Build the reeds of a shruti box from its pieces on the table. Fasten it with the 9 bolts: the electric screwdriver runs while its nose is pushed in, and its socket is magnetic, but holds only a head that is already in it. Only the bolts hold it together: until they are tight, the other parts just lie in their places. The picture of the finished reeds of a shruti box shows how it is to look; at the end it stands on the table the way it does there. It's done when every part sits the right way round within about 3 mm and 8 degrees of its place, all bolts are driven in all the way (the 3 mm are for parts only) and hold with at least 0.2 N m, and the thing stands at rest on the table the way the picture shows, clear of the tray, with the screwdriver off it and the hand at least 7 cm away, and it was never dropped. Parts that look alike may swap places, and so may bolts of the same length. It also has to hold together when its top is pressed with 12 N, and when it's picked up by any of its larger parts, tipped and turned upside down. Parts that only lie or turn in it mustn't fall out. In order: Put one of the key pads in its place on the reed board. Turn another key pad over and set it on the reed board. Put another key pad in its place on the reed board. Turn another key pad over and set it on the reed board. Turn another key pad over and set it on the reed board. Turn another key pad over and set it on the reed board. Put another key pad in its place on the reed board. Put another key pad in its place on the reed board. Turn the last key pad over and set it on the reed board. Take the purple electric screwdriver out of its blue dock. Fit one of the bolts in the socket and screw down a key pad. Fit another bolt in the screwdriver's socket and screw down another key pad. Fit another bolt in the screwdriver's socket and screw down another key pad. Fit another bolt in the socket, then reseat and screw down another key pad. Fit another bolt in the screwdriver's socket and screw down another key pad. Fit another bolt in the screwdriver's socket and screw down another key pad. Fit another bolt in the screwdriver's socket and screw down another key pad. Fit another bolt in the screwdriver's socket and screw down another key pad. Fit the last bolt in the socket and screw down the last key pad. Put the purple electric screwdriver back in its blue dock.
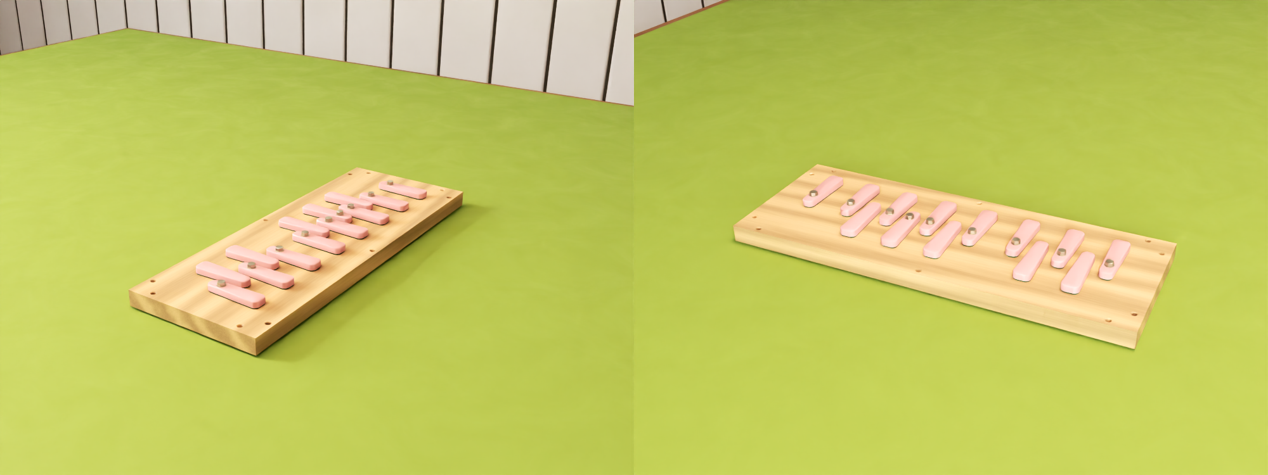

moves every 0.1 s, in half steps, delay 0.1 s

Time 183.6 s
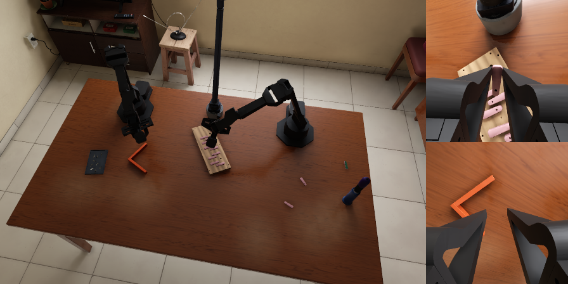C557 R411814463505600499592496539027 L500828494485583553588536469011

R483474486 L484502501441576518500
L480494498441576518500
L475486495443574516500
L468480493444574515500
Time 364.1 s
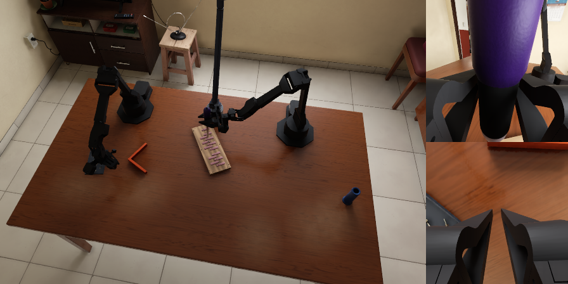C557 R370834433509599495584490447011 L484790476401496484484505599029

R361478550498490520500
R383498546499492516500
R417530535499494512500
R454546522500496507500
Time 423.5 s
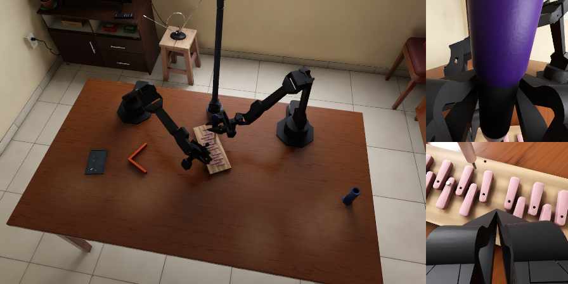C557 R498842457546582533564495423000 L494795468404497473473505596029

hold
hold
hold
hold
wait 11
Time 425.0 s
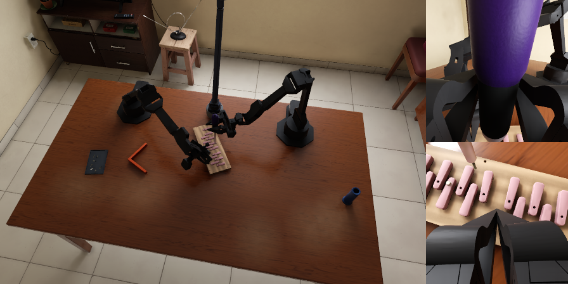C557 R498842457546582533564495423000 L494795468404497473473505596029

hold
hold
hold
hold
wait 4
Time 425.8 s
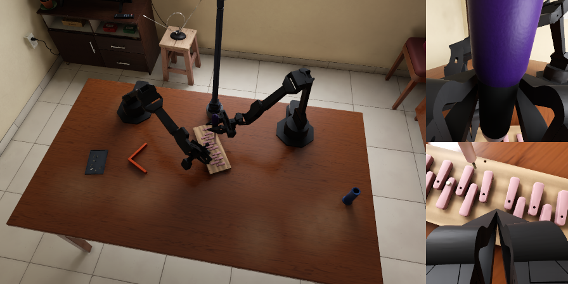C557 R498842457546582533564495423000 L494795468404497473473505596029

hold
hold
hold
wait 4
L502464504
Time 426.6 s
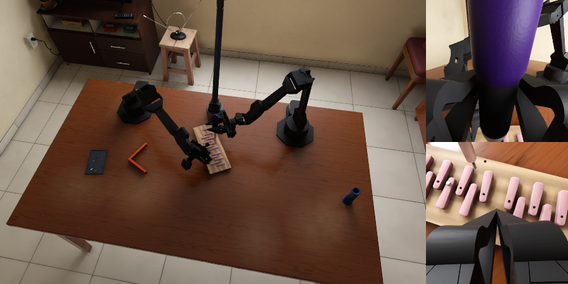C557 R498842457546582533564495423000 L494795468404497473473505596029

L503470502
L506482502
L507496500
L504508498
L502512497
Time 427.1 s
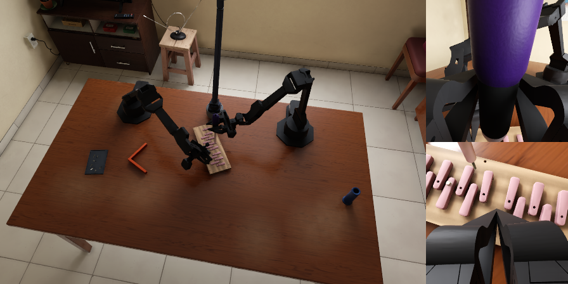C557 R498842457546582533564495423000 L495796468404495474474505596029

L502504494
L501494491
L502486489
L504482488
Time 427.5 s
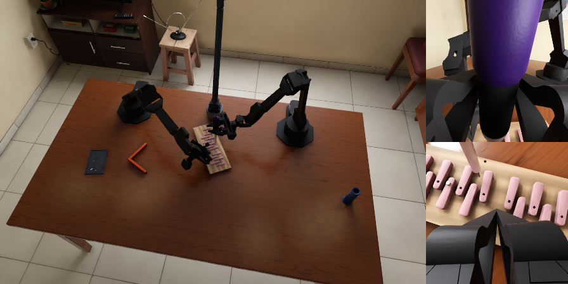C557 R498842457546582533564495423000 L495799468404495474474505596029

L504480488
L502480489
hold
hold
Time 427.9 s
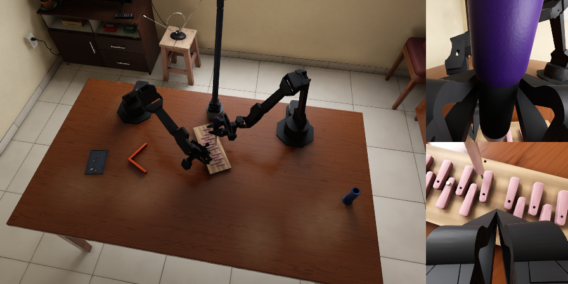C557 R498842457546582533564495423000 L495799467404495474474505596029

hold
hold
hold
hold
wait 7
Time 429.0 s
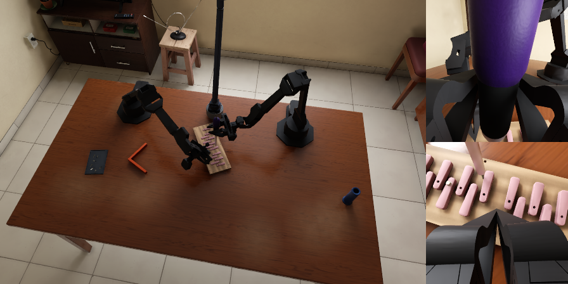C557 R498842457546582533564495423000 L495799467404495474474505596029

hold
hold
hold
hold
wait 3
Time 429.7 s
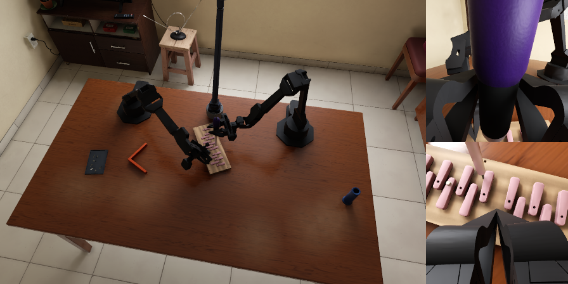C557 R498842457546582533564495423000 L495799467404495474474505596029

hold
hold
hold
hold
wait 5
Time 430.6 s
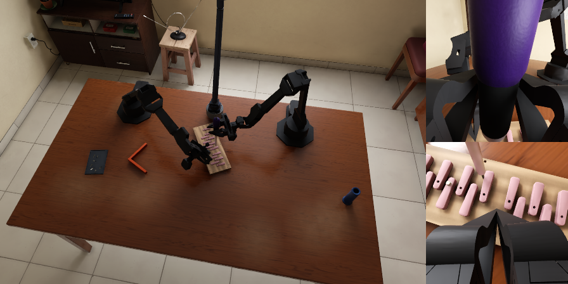C557 R498842457546582533564495423000 L495799467404495474474505596029

hold
hold
hold
hold
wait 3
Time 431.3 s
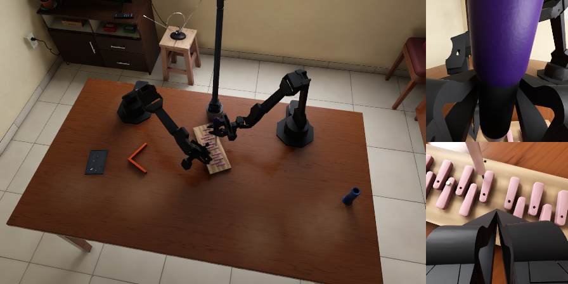C557 R498842457546582533564495423000 L495799467404495474474505596029

hold
hold
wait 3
L502478494
hold
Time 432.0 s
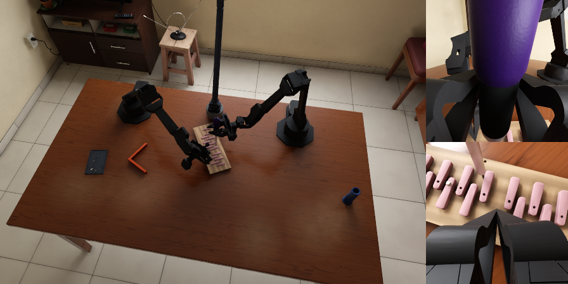C557 R498842457546582533564495423000 L495799467404495474474505596029

hold
L502478494
hold
hold
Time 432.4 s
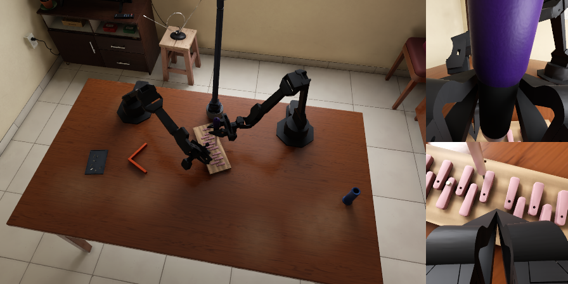C557 R498842457546582533564495423000 L496800467404495474474505596029

hold
hold
hold
hold
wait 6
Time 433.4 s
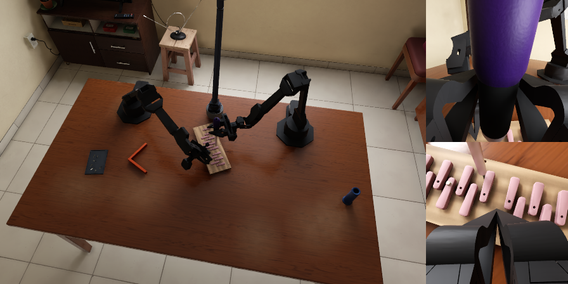C557 R498842457546582533564495423000 L496800467404495474474505596029

hold
hold
hold
hold
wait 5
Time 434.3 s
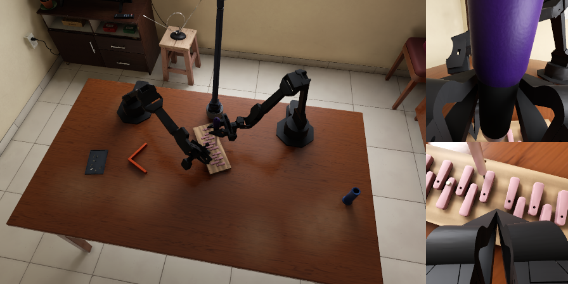C557 R498842457546582533564495423000 L496800467404495474474505596029

hold
hold
hold
hold
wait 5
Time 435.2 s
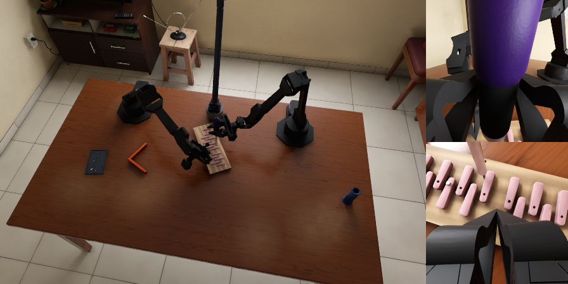C557 R498842457546582533564495423000 L496800467404495474474505596029

hold
hold
hold
hold
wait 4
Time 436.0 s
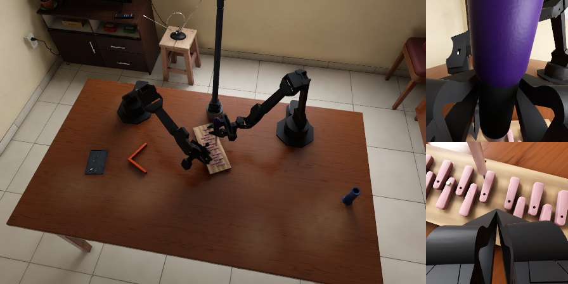C557 R498842457546582533564495423000 L496800467404495474474505596029

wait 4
L498462499499500509500
L494440501496500512500
L489424498495500514500
L484412489497500515500
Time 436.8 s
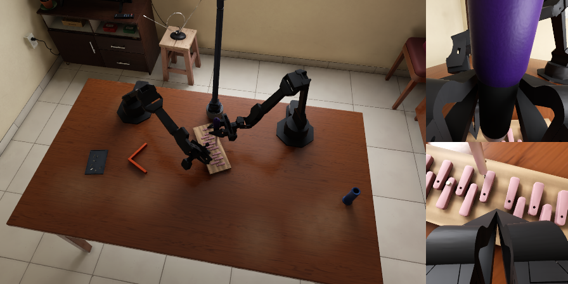C557 R498842457546582533564495423000 L495799467404496474474505596029

L472418474498500513500
L460436456499498509500
L463454455498498506500
L474480470
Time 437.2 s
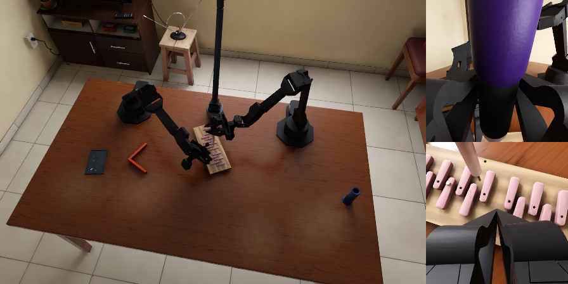C557 R498842457546582533564495423000 L491793462404495474474505596029

L487494491
L492492504498500506500
hold
L495478507
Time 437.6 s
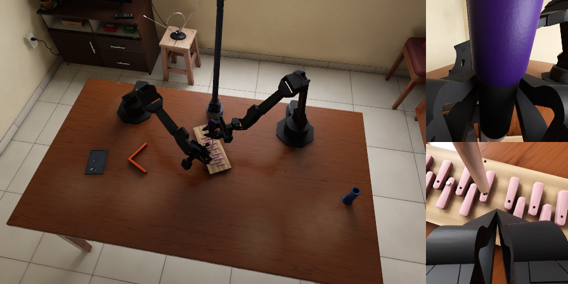C557 R498842457546582533564495423000 L490796461404496473473505596029

hold
hold
L498476503
hold
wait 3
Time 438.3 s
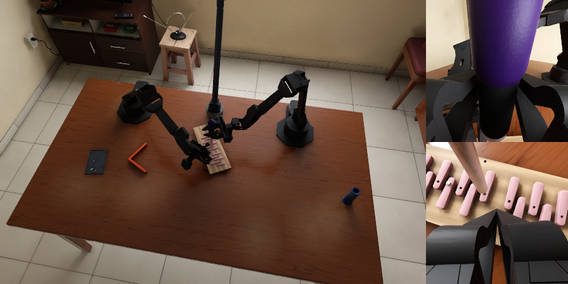C557 R498842457546582533564495423000 L490796461404496473473505596029

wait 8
L499478504
L500482507
L502486508
L500488510
L500488510
hold
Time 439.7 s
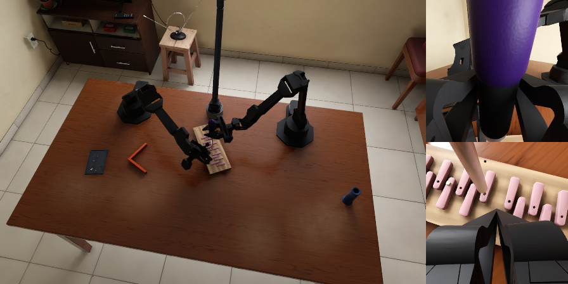C557 R498842457546582533564495423000 L490797462404495473473505596029

hold
hold
hold
hold
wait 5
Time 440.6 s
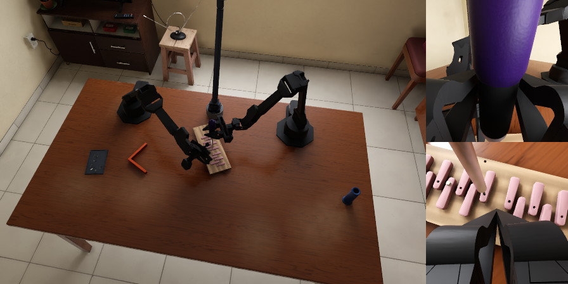C557 R498842457546582533564495423000 L490797462404496473473505596029

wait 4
L499482504
hold
L501484506
L501484506
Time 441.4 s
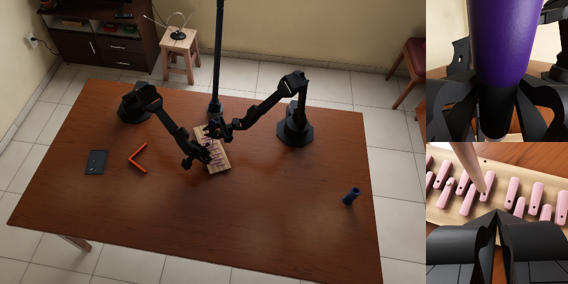C557 R498842457546582533564495423000 L490798462404496473473505596029

hold
hold
hold
hold
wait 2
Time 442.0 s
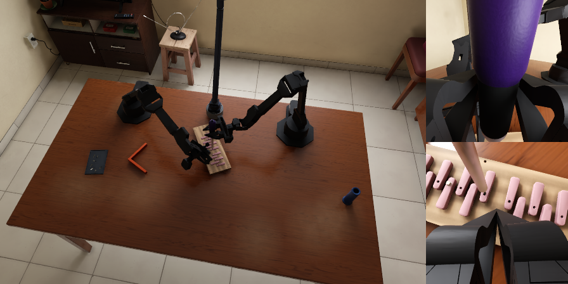C557 R498842457546582533564495423000 L491798462404496473473505596029

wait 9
L497478505
L492476504
L489474505
L488472504
L488470504
hold
hold
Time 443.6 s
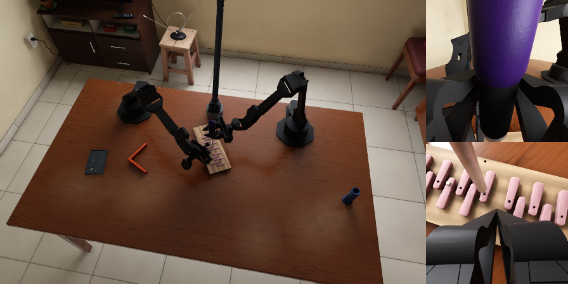C557 R498842457546582533564495423000 L490799463404496473473505596029

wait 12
L492470502
L491470499
L492470497
L493468495
L495470494
hold
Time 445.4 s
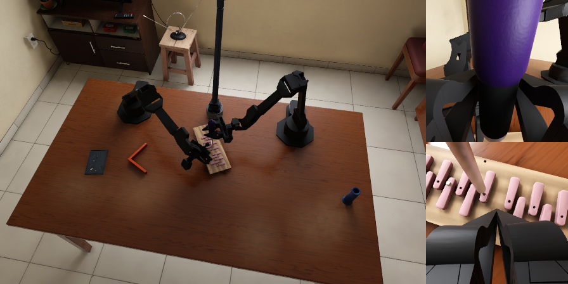C557 R498842457546582533564495423000 L490799463404496474474506596029

L494470491
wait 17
L495468497
L494468498
L494466498
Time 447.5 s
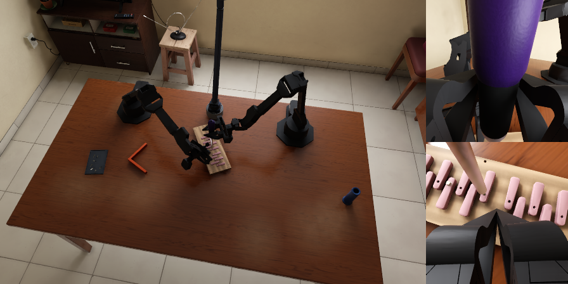C557 R498842457546582533564495423000 L490799462404497474474506596029

L494468501
L498470503
L499474504
L501478506
L503482507
